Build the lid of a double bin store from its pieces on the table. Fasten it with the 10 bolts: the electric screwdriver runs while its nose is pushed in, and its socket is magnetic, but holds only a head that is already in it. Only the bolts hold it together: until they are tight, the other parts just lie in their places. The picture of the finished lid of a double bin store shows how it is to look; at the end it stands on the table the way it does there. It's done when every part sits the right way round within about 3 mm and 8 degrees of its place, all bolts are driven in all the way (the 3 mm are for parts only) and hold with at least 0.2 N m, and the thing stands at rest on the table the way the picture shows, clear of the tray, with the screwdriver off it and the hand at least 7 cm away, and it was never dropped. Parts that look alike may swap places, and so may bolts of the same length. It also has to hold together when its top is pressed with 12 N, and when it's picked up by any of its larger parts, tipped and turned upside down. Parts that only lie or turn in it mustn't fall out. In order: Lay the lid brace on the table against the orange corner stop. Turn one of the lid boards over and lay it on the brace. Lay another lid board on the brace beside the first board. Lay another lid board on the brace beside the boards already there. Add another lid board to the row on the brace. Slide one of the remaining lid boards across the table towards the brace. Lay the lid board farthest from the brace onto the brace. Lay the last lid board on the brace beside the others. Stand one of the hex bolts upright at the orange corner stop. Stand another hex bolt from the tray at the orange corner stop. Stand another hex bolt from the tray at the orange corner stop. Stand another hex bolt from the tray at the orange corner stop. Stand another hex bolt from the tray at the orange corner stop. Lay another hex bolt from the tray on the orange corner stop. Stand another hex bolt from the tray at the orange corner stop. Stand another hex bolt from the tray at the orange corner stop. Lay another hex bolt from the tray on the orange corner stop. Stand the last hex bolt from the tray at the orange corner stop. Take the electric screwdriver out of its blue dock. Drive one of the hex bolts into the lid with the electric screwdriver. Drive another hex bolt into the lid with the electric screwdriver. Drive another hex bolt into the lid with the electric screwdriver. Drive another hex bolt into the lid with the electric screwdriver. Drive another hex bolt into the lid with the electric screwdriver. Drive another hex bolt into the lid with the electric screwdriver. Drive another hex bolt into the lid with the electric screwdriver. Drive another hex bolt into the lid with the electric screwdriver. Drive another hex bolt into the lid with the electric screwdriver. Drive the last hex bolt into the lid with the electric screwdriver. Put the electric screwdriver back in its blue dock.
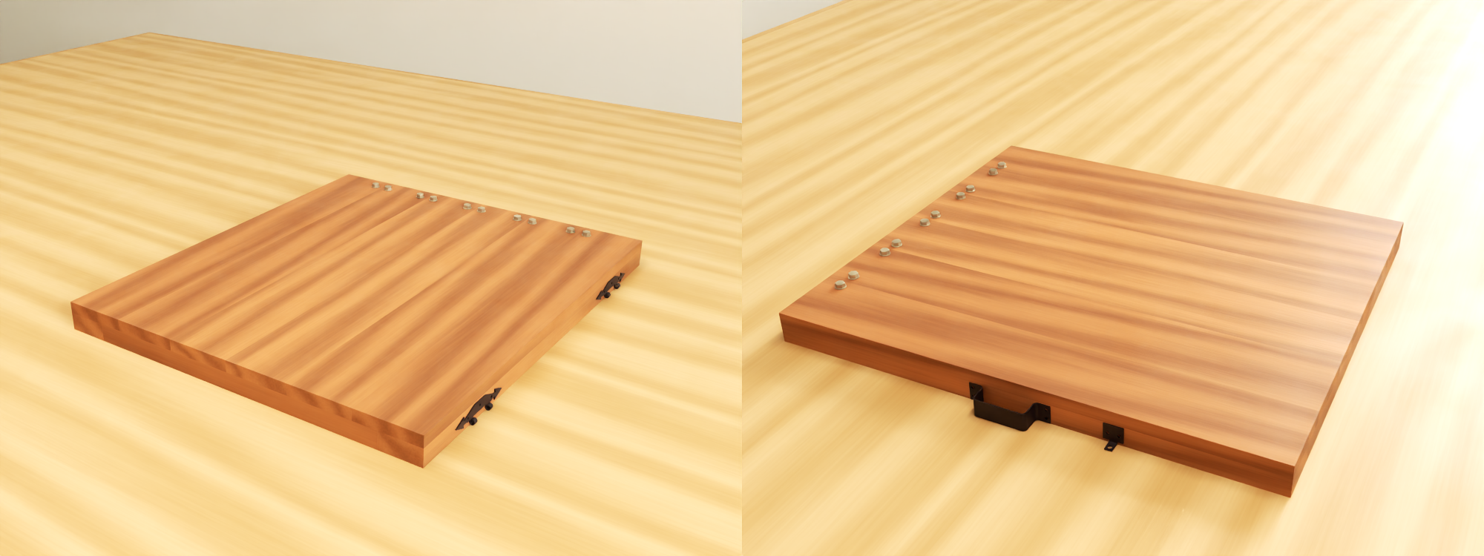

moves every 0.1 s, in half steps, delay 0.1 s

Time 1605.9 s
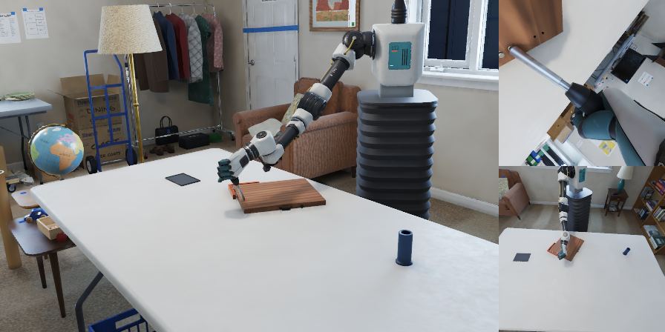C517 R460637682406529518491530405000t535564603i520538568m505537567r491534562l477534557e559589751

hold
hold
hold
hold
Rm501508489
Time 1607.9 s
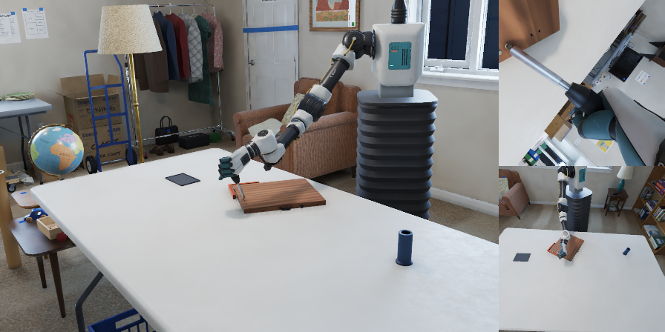C517 R462633684405526517490527404000t535564603i520538568m506537567r491534562l477534557e559593758

R499476552489500511500
R504476562487500515500
R507476570483502517500
R509480572483502519500
R506484568483500519500
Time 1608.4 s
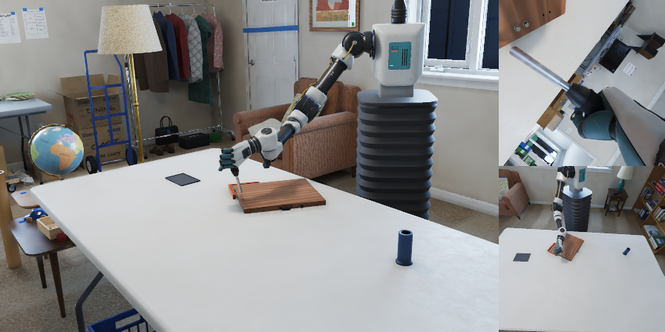C517 R462629698403516515487514402000t535564603i520538568m505537567r491534562l477534557e555595779

R508486560485500517500
R507490550487500515500m500509490
R507494540489500513500
R504498534491500509500
R502500528494500506500
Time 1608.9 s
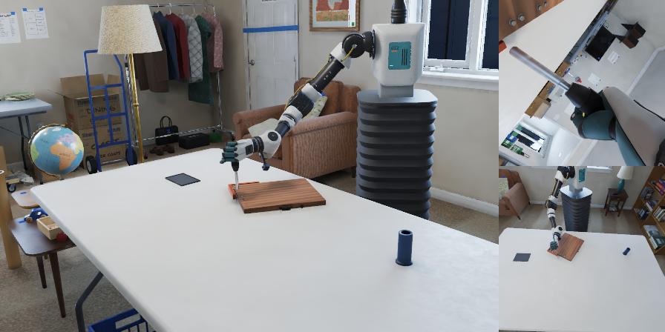C517 R463627711401505513487501401000t535564603i520538568m505537567r491534562l477534557e552593792

R501502518m501508490
R503502512
hold
hold
hold
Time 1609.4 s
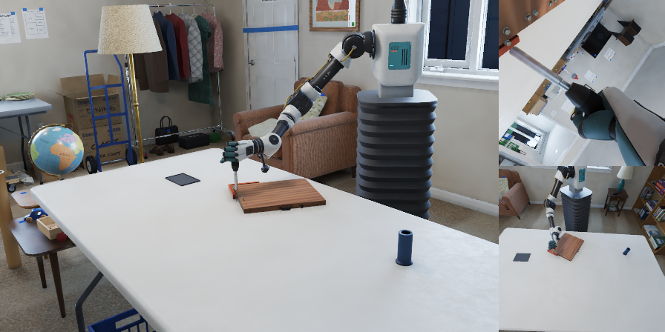C517 R463628714401503513487499401000t535564603i520538568m506537567r491534562l477534557e552593794

R502496500498500500500
R502496500
hold
Rm500508489
hold
hold
hold
hold
hold
hold
Rm499508490
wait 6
Rm500508490
hold
hold
hold
R502496498m501508490
R502496496
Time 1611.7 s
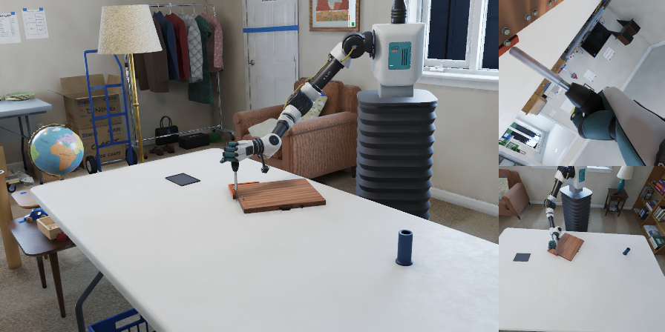C517 R463628714401502513487498401000t535564603i520538568m505537567r491534562l477534557e552593793

R502498494i502509490
R502500494
R500502496
R500504498t499501499
R502504498
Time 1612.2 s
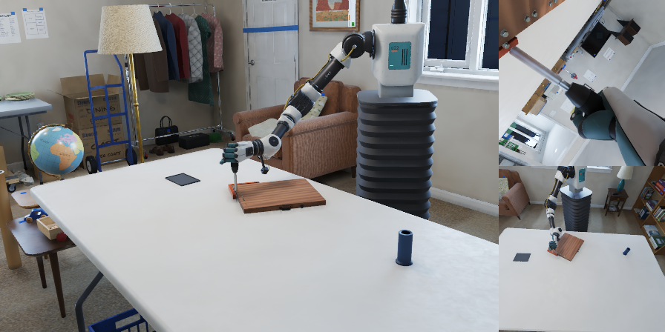C517 R462629713401502513487498401000t535564603i520538568m506537567r491534562l477534557e552593791

R504504500
hold
Rm500509490
Ri501509489
hold
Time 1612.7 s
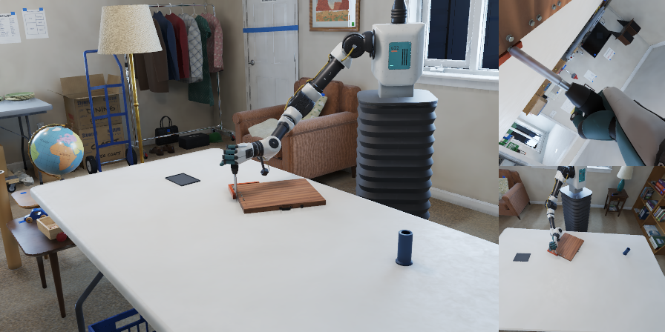C517 R462630713401502513487498401000t535564603i520538568m506537567r491534562l477534557e552594791

Rm499508490
Rl499509495
hold
hold
hold
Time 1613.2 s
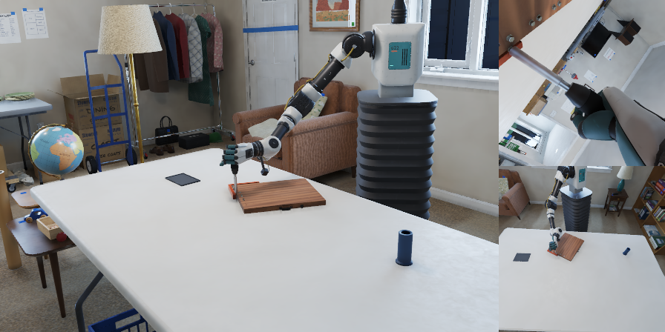C517 R462630713401502513487498401000t535564603i520538568m505537568r491534562l477534557e552594791

hold
hold
Rm500508489
Rl500509494
R500498500
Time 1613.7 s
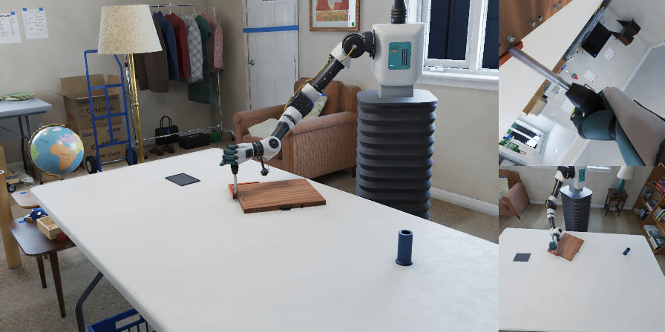C517 R462630713401502513487498401000t535564603i520538568m505537567r490534562l477534557e552594791

R500500502m501508489r500509490
R500504502
R500506504i501509490
R500506502
hold
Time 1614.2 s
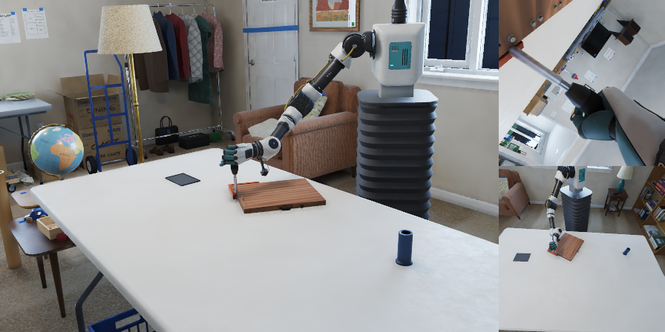C517 R462631713401503513487498401000t535564603i520538568m506537567r491534562l477534557e552594790

hold
hold
R504498502
R506494500
R508494499r499509490
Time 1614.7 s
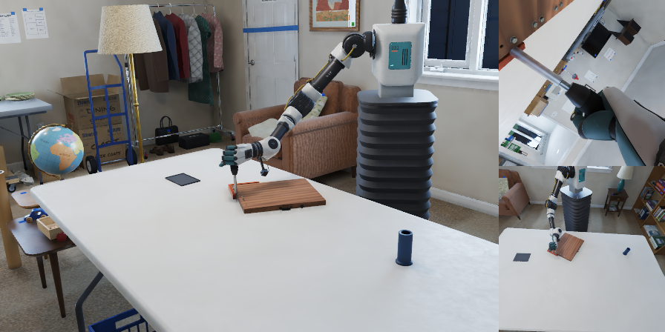C517 R462631713401504513487498401000t535564603i520538568m506537567r491534562l477534557e552594790

Rm500509490
hold
hold
Rl500508494
hold
R502496500
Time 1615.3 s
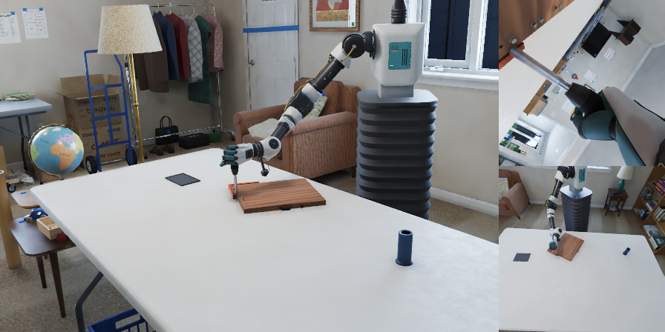C517 R462631713401503513487498401000t535564603i520538568m506537568r491534562l477534557e552594791

hold
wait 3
Rm499508489
hold
hold
hold
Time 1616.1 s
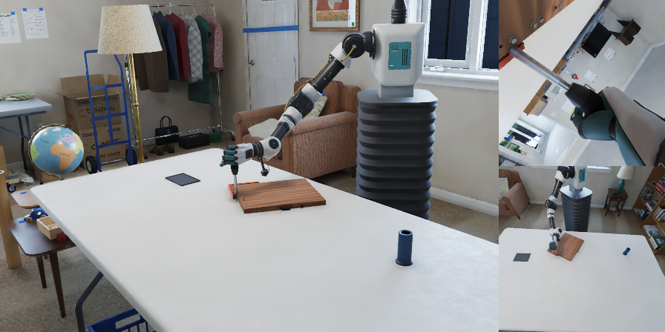C517 R462631713401503513487498401000t535564603i520538568m505537567r490534562l477534557e552594791

hold
Rl500509494
Rm500508490
hold
R502490500
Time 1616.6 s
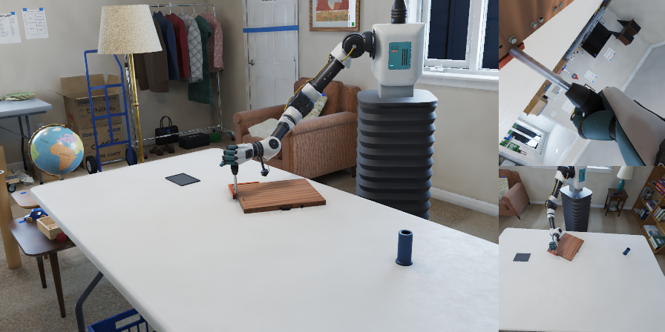C517 R462631713401503513487498401000t535564603i520538568m505537567r490534562l477534557e552594791

R502486500m501508490
R502480500
R502476500
R502470500
R506470502
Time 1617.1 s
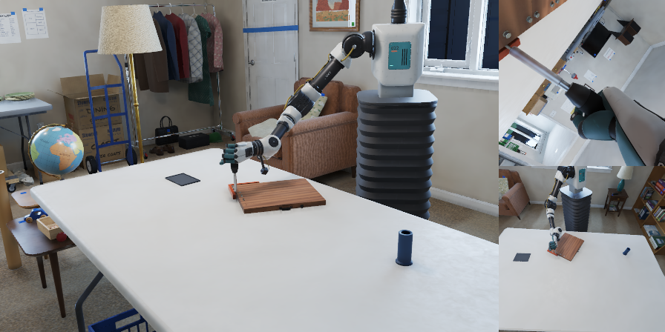C517 R462628713401502513487498401000t535564603i520538568m506537567r490534562l477534557e551593793

R517478513r500509490
R524486522
R528490526
R526496524
R519502517
